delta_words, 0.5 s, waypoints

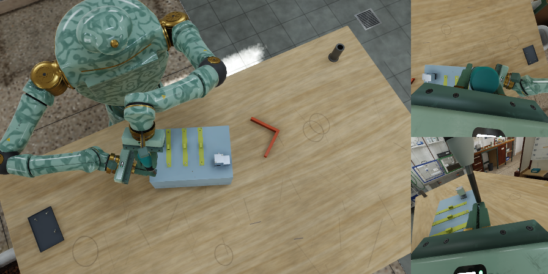R -184 1157 259, 96 22 -17, -17 0 -98, 3. L -176 989 251, -3 89 -46, -100 1 8, 33. Base. Camera 1384, 0 95 32, 100 0 0

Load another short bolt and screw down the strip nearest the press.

R right 3 down 1 near 2 tipnear 2 tipright 12 open 2 L down 1 away 1 tipaway 0 close 33 B500500500
